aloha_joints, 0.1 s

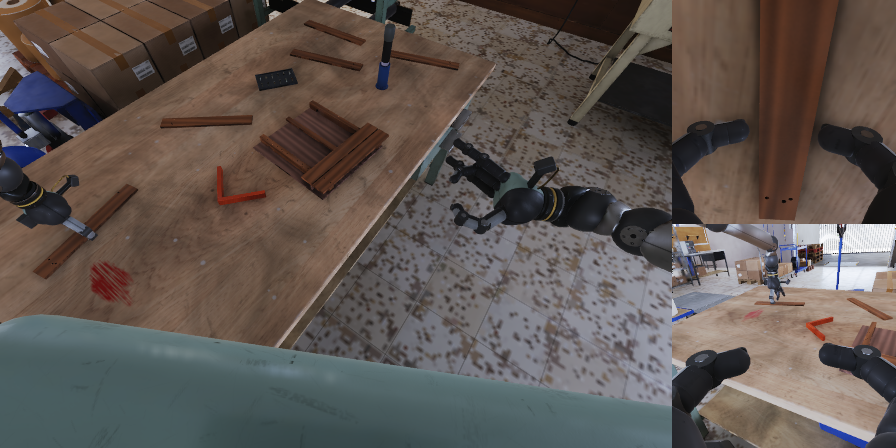R joints 61 72 -93 105 3 55 151, 471 -150 271, 2 100 0, 100 -2 0, 48, tips 0 -33 129, 23 103 129, 0 32 130, -23 103 129. L joints 67 66 -100 35 -62 19 138, 419 732 12, 1 0 -100, -30 -95 -1, 48, tips 0 33 128, 23 -103 129, 0 -32 130, -23 -103 129. Torso joints 748. Base. Camera 122 10 699, 51 7 -86, 14 -99 0
[1.166, 1.143, -1.741, 0.618, -1.089, 0.325, 2.405, 0.38, 0.000, 0.033, 0.128, 0.023, -0.103, 0.129, 0.000, -0.032, 0.130, -0.023, -0.103, 0.129, 1.071, 1.249, -1.619, 1.833, 0.045, 0.967, 2.632, 0.38, 0.000, -0.033, 0.129, 0.023, 0.103, 0.129, 0.000, 0.032, 0.130, -0.023, 0.103, 0.129, 0.748, 0.000, 0.000, 0.000]

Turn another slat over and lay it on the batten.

[1.163, 1.139, -1.742, 0.612, -1.087, 0.328, 2.405, 0.38, 0.000, 0.034, 0.129, 0.023, -0.102, 0.130, 0.000, -0.033, 0.130, -0.023, -0.102, 0.129, 1.071, 1.249, -1.619, 1.832, 0.045, 0.967, 2.632, 0.38, 0.000, -0.034, 0.129, 0.023, 0.103, 0.129, 0.000, 0.032, 0.130, -0.023, 0.102, 0.130, 0.748, 0.000, 0.000, 0.000]
